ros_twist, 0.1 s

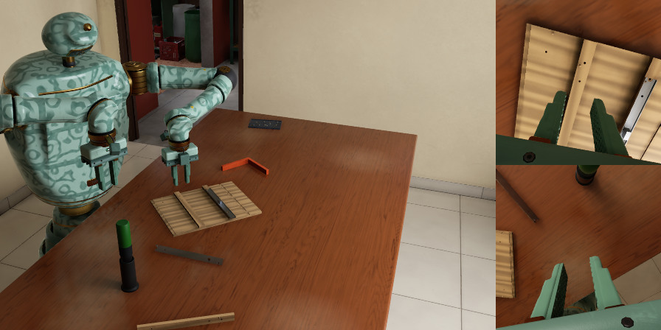R 470 -138 258, 0 0 -100, 0 -100 0, 28. L 365 199 94, 0 0 -100, 33 94 0, 30. Base. Camera 1575 -799 937, -60 66 -45, 74 68 1

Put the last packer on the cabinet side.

right_twist: {linear: {x: 0.000, y: 0.000, z: 0.000}, angular: {x: 0.00, y: 0.00, z: 0.00}}
right_gripper: {position: 0.028}
left_twist: {linear: {x: 0.000, y: 0.000, z: 0.000}, angular: {x: 0.00, y: 0.00, z: 0.00}}
left_gripper: {position: 0.030}
cmd_vel: {linear: {x: 0.014, y: -0.148}, angular: {z: 0.33}}
